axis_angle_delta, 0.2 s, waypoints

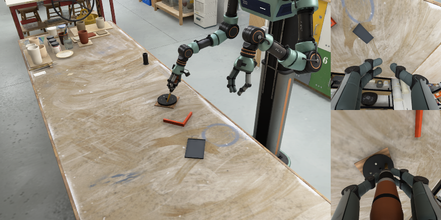R 495 -250 119, 41 0 -91, 83 41 37, 22, tips 0 -21 146, 12 18 146, -12 18 146. L 500 360 407, 36 10 -93, -18 98 4, 17, tips 0 18 146, 12 -16 146, -12 -16 146. Base. Camera 1248 1256 1108, -34 -75 -57, -89 45 -6

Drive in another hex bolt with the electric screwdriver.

right position: 0.0 0.0 0.2; rotation: -0.01 -1.00 0.01 0.6; gripper: 0.7; thumb: 0.0 2.6 -1.1; index: 0.0 -2.0 -0.9; middle: 0.0 -2.2 -1.0
left position: 0.1 0.0 0.0; gripper: 1.7; thumb: 0.0 0.0 0.0; index: 0.0 0.1 0.0; middle: 0.0 0.0 0.0
base: 0.0 0.0 0.0
